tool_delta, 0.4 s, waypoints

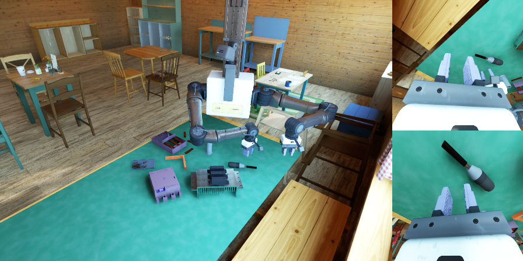R 338 916 1212, 0 100 -1, -77 -1 -64, 28. L 517 792 1054, 0 100 1, -100 0 3, 30. Base. Camera 1024, 0 53 85, 100 0 0

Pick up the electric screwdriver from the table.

R491541525500500444532 L500500500
